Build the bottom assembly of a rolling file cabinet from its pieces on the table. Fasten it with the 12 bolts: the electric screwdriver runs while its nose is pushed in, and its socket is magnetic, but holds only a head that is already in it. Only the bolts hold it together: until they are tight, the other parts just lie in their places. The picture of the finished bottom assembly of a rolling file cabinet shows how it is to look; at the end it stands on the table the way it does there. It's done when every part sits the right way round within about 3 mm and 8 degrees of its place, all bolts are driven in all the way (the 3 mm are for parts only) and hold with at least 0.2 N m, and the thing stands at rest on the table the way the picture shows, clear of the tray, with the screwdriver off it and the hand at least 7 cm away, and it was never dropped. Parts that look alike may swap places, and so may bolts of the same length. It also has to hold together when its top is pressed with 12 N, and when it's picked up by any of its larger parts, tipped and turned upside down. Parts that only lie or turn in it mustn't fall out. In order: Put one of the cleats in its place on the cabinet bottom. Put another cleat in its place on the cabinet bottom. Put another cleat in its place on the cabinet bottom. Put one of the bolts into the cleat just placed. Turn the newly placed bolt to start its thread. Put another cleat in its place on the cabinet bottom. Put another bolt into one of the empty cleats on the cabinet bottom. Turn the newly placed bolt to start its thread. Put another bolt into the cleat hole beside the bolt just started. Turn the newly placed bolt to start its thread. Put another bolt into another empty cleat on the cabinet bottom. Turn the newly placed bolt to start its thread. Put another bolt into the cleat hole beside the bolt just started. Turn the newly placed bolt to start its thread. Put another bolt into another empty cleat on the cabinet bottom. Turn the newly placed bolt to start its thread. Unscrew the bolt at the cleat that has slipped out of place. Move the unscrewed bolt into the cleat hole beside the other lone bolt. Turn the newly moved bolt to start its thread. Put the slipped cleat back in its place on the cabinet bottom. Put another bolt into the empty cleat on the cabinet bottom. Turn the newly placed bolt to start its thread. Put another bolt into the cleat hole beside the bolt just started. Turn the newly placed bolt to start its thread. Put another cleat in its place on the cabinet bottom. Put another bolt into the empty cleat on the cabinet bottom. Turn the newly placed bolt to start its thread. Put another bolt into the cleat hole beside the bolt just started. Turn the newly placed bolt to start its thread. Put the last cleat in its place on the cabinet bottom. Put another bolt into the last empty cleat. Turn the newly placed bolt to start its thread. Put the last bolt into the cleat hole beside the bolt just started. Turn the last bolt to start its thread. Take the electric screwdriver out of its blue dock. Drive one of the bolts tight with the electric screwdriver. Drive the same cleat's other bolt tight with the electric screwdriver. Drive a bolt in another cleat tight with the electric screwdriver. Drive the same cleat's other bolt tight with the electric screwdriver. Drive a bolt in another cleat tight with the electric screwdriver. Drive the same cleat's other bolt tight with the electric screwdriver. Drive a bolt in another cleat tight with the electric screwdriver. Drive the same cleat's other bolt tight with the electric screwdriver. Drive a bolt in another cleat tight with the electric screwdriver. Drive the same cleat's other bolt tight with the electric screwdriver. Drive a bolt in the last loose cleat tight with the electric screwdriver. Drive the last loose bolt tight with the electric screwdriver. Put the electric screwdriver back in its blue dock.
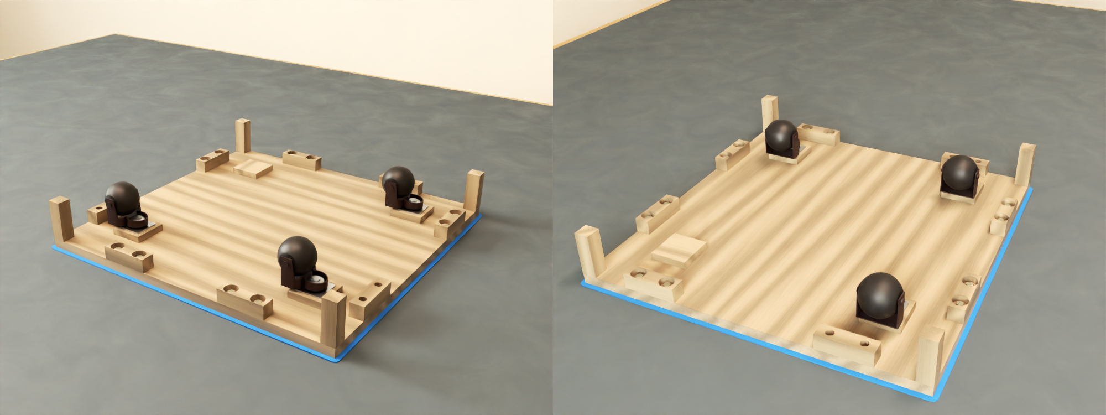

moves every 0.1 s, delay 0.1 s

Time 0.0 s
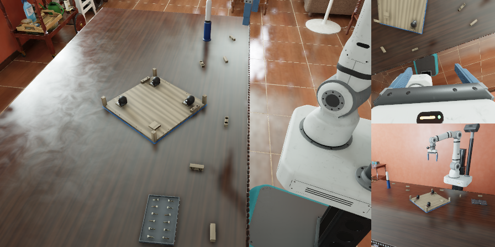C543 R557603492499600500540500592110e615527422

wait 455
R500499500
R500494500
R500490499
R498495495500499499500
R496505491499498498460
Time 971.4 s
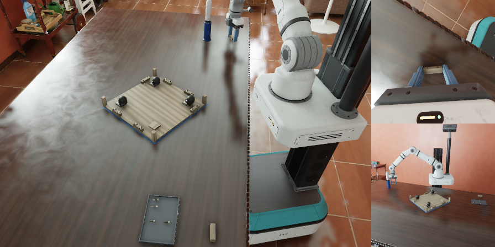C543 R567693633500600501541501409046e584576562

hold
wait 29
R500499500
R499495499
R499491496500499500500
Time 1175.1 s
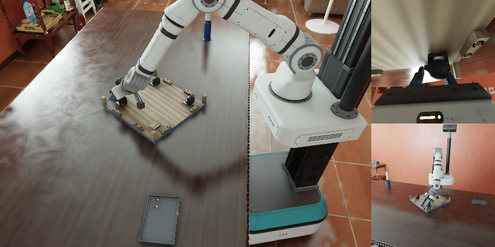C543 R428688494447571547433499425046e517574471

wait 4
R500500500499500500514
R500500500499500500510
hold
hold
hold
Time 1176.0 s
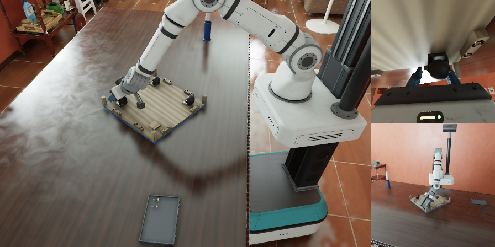C543 R428688494447571546433499425056e517574471

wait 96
R501498500
R502494498
R503487497
R504480495
R504476490500499500493
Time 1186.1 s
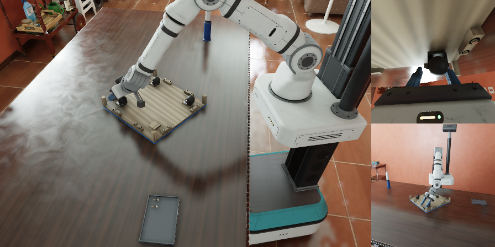C543 R429685493447571546433499425056e520570471

R504480477501497501500
R505486464502495502500
R505492453502494502493
R504494448502493502500
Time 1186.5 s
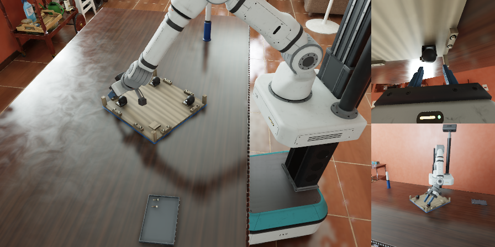C543 R431678484444569545437499423049e524566466

R504496447502493502493
R504498446501492502500
R505499446501492502493
R507500445502493502500
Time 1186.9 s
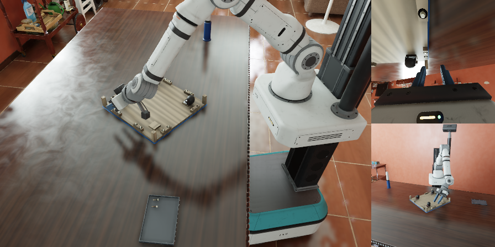C543 R433676459436566540447499415032e527565452

R509500446502493503493
R512500448501492503500
R515499450501492502493
R516499451501492502500
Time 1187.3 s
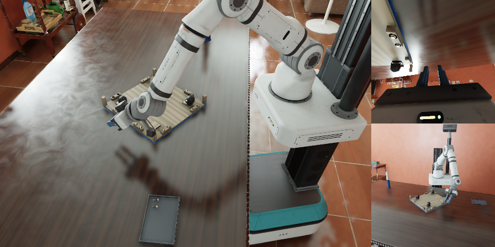C543 R437676436430563534456500410018e531566441

R518499451501492503500
R521499453501492503500
R525499453501493503500
R528499453501493503500
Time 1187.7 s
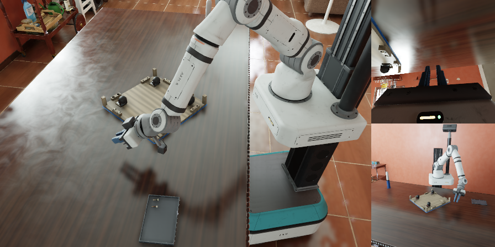C543 R445675415424559527467500406015e538566430

R531500454501492502503
R532500456501493502500
R533500459501493503500
R534500460501493503495
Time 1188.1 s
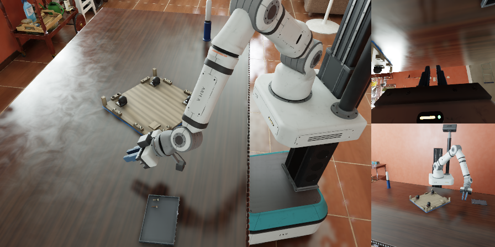C543 R457675398420556520476500403018e544566423

R535500459500493502500
R535501458500493502500
R534504461500493502500
R530507466500494502500
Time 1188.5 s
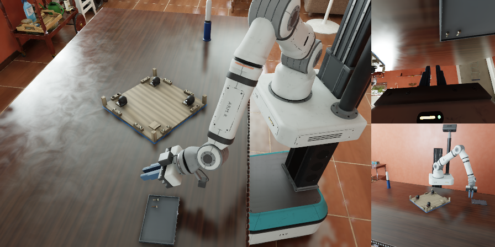C543 R474675378416553511487500401013e555567412

R525510471500495502500
R520513476500496502500
R513517485500497501500
R507518493
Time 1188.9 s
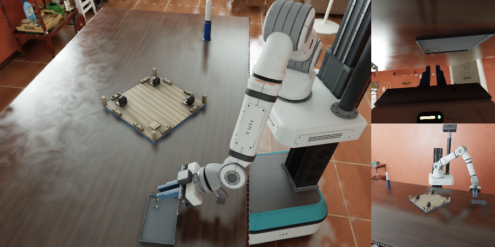C543 R484680366414550505494500400013e560572405

R503515498500499500500
R501510499
R501505500
hold
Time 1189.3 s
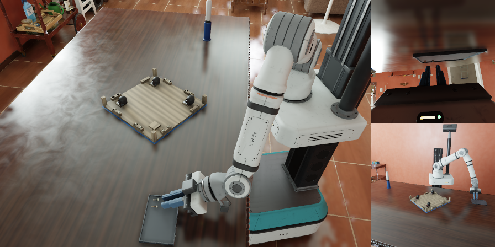C543 R485686365414550504495500400013e559576403

hold
hold
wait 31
R498500500
R496501500500501500500
